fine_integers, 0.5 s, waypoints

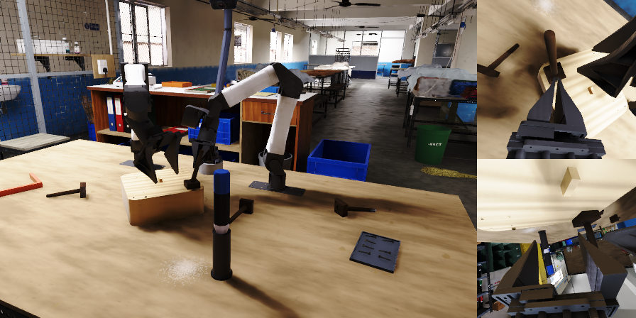R 398 64 886, 14 72 -68, -96 28 9, 74. L 313 115 899, 69 9 -72, 27 -95 14, 6. Camera 1135 604 1220, -88 -37 -30, -39 92 2
39793,6433,88609,-14300,19817,7244,7441,31290,11526,89941,28504,4778,11663,571

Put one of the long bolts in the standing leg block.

39766,6440,88610,-14291,19820,7241,7441,31534,11607,89618,28576,4723,11684,0
